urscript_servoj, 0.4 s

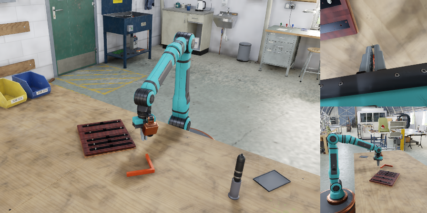R joints -8 -1 114 3 63 -51, 629 87 76, 3 6 -100, -84 55 0, 5. Base. Camera 1671 808 858, -77 -47 -43, -54 84 5
servoj([-0.1357, -0.0117, 1.9869, 0.0589, 1.1041, -0.8820])
rq_move(242)
set_base([0.000, 0.000, 0.0000])

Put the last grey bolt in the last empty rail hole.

servoj([-0.0353, 0.0450, 1.9549, -0.0195, 1.1283, -1.1130])
rq_move(241)
